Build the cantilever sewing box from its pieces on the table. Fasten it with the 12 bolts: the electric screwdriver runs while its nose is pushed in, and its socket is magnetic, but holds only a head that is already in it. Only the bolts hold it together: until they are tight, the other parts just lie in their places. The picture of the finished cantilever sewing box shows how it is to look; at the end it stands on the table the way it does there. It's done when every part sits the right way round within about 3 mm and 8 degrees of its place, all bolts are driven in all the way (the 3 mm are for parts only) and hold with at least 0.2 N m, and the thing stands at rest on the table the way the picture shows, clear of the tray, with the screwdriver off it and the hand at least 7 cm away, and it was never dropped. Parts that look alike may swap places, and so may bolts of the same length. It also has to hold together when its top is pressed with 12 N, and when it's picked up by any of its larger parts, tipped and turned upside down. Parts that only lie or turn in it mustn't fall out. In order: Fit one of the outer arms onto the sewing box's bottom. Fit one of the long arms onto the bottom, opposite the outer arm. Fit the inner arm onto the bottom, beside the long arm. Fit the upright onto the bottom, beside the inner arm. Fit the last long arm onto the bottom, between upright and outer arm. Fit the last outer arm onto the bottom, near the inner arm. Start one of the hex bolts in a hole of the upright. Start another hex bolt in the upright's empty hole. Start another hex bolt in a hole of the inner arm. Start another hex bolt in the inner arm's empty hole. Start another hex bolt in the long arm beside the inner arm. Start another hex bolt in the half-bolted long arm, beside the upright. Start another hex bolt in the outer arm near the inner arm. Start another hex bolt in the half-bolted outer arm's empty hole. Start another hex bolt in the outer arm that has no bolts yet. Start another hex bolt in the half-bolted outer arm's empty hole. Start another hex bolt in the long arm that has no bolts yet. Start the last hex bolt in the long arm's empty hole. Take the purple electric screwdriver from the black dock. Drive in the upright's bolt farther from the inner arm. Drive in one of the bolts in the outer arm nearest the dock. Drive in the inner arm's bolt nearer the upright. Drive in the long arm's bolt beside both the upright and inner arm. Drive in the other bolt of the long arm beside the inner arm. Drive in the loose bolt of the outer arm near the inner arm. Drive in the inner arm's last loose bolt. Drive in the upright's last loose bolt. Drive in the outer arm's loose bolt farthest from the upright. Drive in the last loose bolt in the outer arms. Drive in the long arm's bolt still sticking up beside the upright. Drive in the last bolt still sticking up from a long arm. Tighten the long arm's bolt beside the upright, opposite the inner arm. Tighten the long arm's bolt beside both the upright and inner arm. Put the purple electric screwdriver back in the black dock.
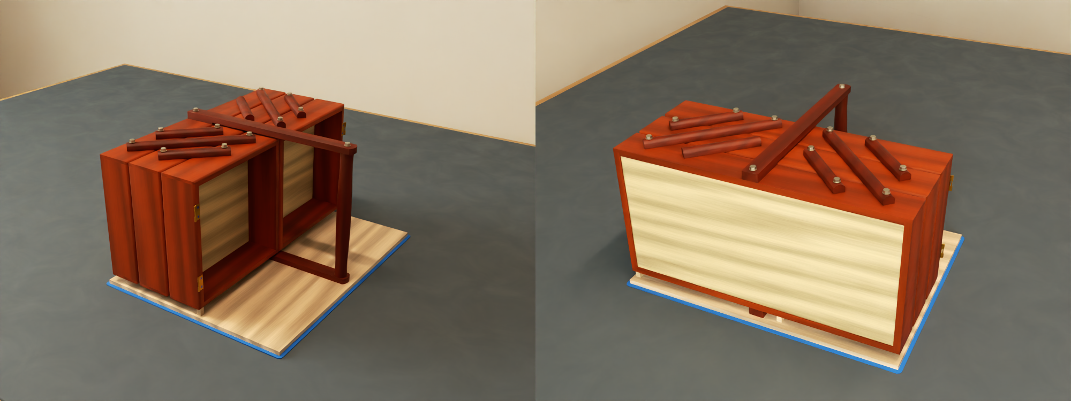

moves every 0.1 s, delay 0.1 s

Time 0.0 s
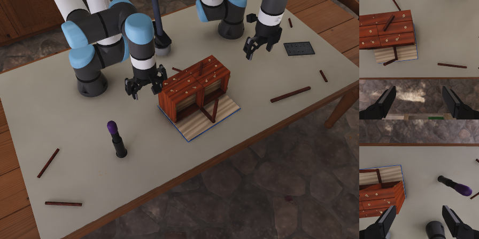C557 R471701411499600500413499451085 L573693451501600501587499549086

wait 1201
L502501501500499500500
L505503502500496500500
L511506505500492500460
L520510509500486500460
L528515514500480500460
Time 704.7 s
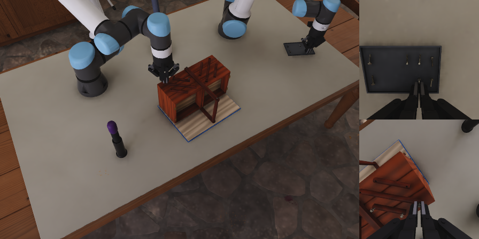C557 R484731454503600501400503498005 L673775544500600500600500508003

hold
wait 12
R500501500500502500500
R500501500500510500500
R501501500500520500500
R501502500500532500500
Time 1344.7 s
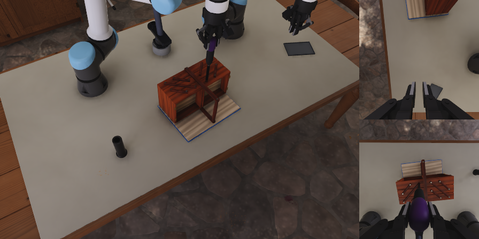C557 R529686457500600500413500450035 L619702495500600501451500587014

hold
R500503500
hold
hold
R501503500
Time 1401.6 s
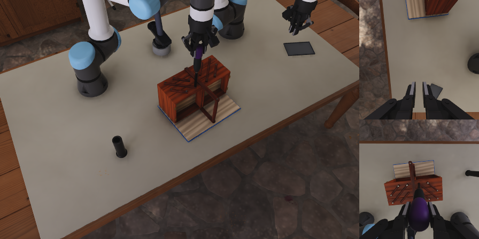C557 R516686448500600500413500450035 L619702495500600501451500587014

R494490496
R489483492
R481480487
R473480481
R467480476
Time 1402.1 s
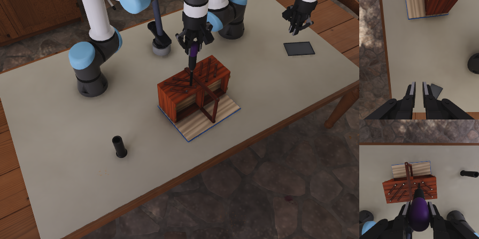C557 R506677441500600500413500450035 L619702495500600501451500587014

R463480472
R460483470
R459489469
R459496469
R458504470
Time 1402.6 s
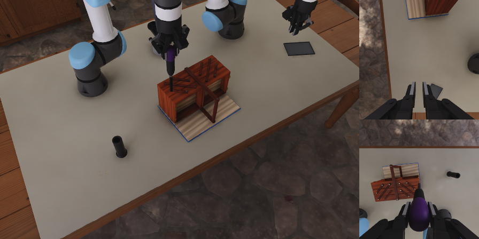C557 R485672425500600501413501450035 L619702495500600501451500587014

R458510470499500501500
R458514469
R459516469
R459518469
R458518470
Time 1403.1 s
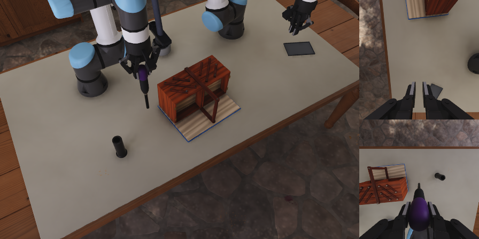C557 R464680410500600501413501450035 L619702495500600501451500587014

R458518470
R459518470
R461518471
R467518475
R473520480
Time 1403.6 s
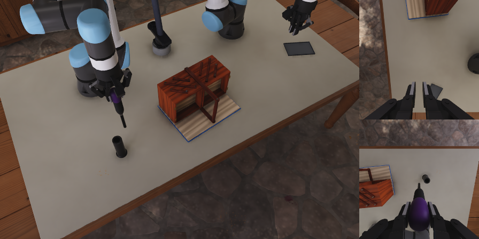C557 R443690395500600501413501450035 L619702495500600501451500587014

R481518487499500501500
R489515492
R495510496
R499507499
R500503500
